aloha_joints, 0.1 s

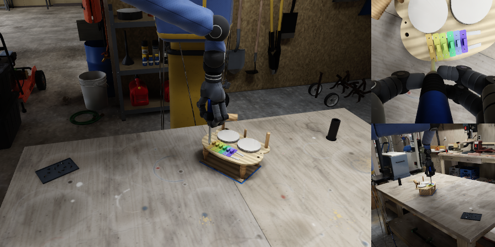R joints 93 11 -112 95 -69 1 139, 721 76 209, 0 -1 -100, 82 57 0, 14, tips 0 -21 158, 15 15 159, -15 15 159. Torso joints 863. Base. Camera 1749 16 793, -87 -3 -50, -4 100 0
[1.630, 0.188, -1.958, 1.659, -1.206, 0.015, 2.432, 0.09, 0.000, -0.021, 0.158, 0.015, 0.015, 0.159, -0.015, 0.015, 0.159, 0.863, 0.000, 0.000, 0.000]

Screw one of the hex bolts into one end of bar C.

[1.624, 0.187, -1.959, 1.655, -1.203, 0.009, 2.430, 0.00, 0.000, -0.005, 0.149, 0.015, 0.003, 0.153, -0.015, 0.001, 0.151, 0.863, 0.000, 0.000, 0.000]
